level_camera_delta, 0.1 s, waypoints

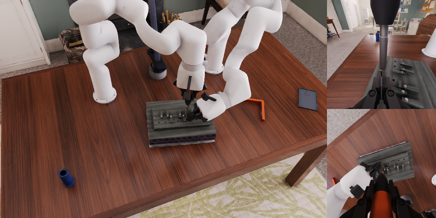R 107 799 742, 0 100 -1, -98 0 20, 30. L 129 955 748, -90 26 -34, -35 0 94, 2. Camera 1861, 0 77 64, 100 -1 0

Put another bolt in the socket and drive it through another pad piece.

R500508498500500500470 L500500500500500500498
